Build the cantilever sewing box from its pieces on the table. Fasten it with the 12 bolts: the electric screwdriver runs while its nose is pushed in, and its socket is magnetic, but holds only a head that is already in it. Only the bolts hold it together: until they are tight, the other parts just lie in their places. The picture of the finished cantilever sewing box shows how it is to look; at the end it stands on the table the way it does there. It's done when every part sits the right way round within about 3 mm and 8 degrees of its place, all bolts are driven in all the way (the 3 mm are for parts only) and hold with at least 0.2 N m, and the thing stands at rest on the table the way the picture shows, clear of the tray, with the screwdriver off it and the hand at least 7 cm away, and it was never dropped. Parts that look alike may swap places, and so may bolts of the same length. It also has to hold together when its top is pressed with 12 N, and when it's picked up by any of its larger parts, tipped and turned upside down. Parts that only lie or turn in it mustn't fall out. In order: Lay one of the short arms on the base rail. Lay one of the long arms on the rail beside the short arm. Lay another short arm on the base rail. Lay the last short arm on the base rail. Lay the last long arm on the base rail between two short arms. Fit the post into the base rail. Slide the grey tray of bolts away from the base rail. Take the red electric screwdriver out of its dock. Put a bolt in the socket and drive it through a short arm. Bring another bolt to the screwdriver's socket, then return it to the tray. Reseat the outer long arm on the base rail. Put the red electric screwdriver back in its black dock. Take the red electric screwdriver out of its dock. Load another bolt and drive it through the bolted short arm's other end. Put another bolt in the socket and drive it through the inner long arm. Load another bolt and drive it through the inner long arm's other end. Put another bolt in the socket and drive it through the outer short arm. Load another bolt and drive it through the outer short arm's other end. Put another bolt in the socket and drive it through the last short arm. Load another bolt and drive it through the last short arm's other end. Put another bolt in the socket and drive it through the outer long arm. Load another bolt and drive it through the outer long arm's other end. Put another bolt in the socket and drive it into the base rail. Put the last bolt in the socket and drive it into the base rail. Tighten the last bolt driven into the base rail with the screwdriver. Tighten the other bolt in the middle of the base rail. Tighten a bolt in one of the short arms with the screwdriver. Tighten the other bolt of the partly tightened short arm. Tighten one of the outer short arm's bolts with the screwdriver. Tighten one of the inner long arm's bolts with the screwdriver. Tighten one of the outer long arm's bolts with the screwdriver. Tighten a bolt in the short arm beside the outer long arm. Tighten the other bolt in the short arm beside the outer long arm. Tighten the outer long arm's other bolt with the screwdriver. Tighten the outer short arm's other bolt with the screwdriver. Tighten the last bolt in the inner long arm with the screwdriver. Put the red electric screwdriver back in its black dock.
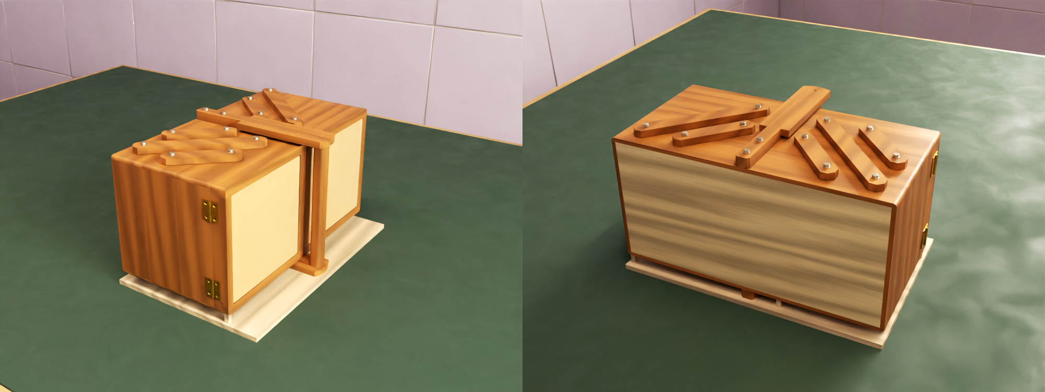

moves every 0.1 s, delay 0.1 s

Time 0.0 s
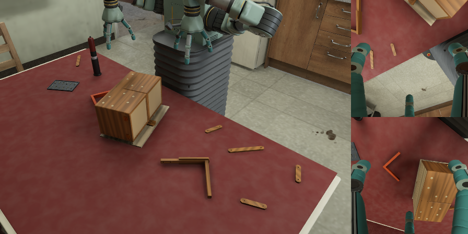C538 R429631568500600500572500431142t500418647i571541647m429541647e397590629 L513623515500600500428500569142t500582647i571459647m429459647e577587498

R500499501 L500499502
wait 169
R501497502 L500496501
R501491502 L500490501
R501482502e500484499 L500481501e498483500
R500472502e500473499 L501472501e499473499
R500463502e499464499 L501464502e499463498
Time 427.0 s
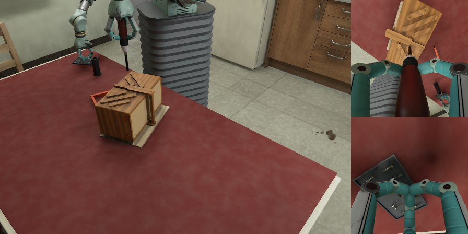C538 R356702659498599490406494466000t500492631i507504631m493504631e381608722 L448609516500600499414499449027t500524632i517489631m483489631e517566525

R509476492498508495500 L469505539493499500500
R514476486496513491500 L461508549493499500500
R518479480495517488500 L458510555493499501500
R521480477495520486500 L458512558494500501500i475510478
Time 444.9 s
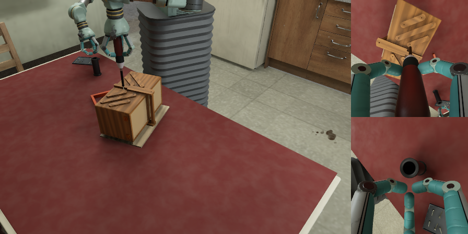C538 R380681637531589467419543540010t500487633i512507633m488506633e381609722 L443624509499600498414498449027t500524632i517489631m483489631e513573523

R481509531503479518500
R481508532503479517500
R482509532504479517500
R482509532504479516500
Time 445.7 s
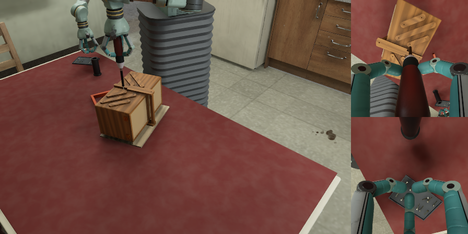C538 R368688655509598483400509501012t500486633i512507633m488507633e381603728 L443624509499600498414498449027t500524632i517489631m483489631e513573523

R483510527505481513500
R486507522504485511500
R492504515503490507500 Li479512481
hold
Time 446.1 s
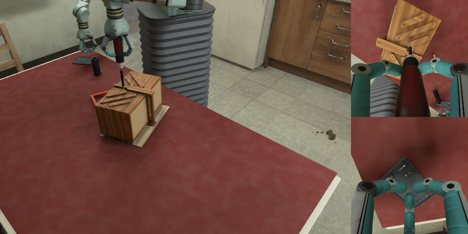C538 R362691663498599489402496482012t500486633i512507633m488507633e381601730 L443624509499600498414498449027t500524632i517489631m483489631e513573523

Lm518509486
hold
hold
hold
Lt500488493
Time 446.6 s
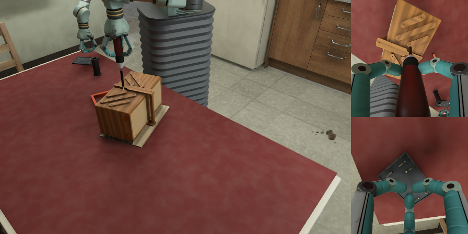C538 R361691665497599490402495479012t500486633i512507633m488507633e381600731 L443624509499600498414498449027t500524632i517489631m483489631e513573523

hold
hold
hold
hold
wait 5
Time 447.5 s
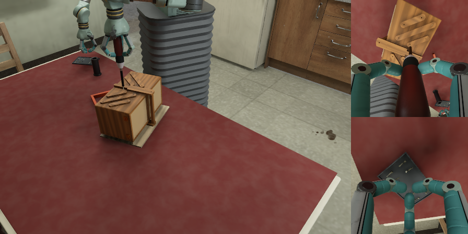C538 R361691665497599490402495479012t500486633i512507633m488507633e381600731 L443624509499600498414498449027t500524632i517489631m483489631e513573523

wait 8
Li479513481
hold
hold
hold
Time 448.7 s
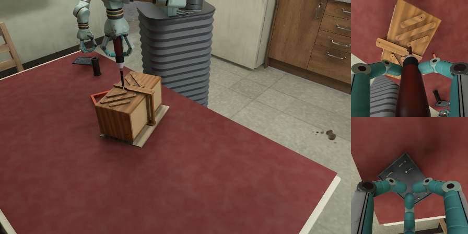C538 R361691665497599490402495479012t500486633i512507633m488507633e381600731 L443624509499600498414498449027t500524632i517489631m483489631e513573523

L501498500m518509487
L501499499
L502500498
L502501498
L501501499
L501501501
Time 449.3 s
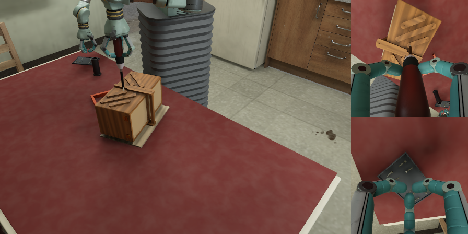C538 R361691665497599490402495479012t500486633i512507633m488507633e381600731 L443624508499600498414498449027t500525632i517489631m484489631e513574523

hold
L501500502
L501500502
L501500502m517509487
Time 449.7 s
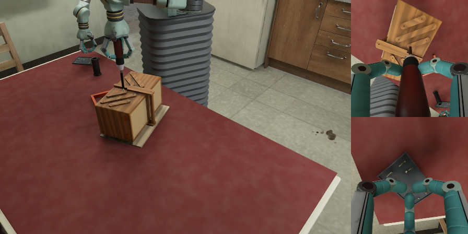C538 R361691665497599490402495479012t500486633i512507633m488507633e381600731 L443625508499600498414498449027t500525632i517489631m484489631e513574523

L501500502
L501500502
L501500502
hold
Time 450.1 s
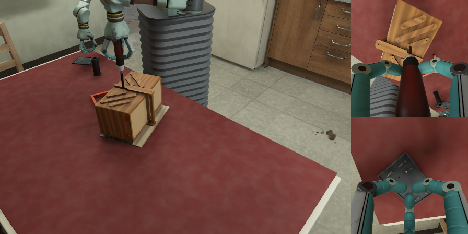C538 R361691665497599490402495479012t500486633i512507633m488507633e381600731 L443626508499600498414498449027t500525632i517489631m483489631e513575523

L501499502
L501499501
L500500501
L500500502
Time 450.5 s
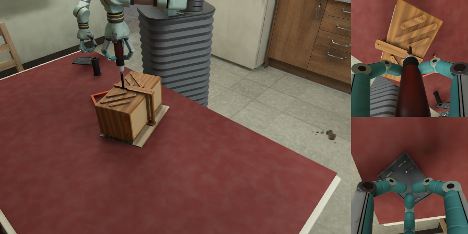C538 R361691665497599490402495479012t500486633i512507633m488507633e381600731 L443627508499600498414498449027t500525632i517489631m483489631e513575523

L500500502i480513482
L500500502
hold
L500500501
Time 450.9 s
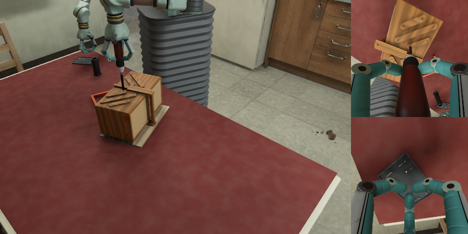C538 R361691665497599490402495479012t500486633i512507633m488507633e381600731 L443628508499600498414498449027t500525632i517489631m483489631e513575523

L501500502m517510487
L501500502
hold
L501497502t500487492
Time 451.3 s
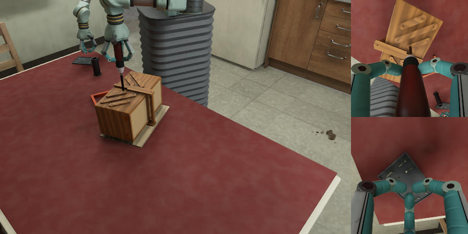C538 R361691665497599490402495479012t500486633i512507633m488507633e381600731 L443628508499600498414498449027t500525632i517489631m483490631e513575523

hold
hold
hold
hold
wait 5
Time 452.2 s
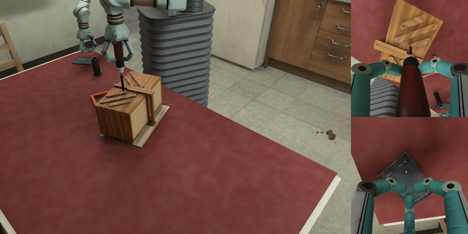C538 R361691665497599490402495479012t500486633i512507633m488507633e381600731 L443628508499600498414498449027t500525632i517489631m483490631e513575523

L501497501
L502497499
L502498498
L503498499
L504497500
L504498502
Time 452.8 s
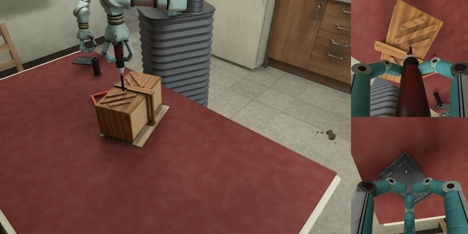C538 R361691665497599490402495479012t500486633i512507633m488507633e381600731 L443628507499600498414498449027t500525632i517489631m483490631e513575523

L503498503
L501498504
L500498504
hold
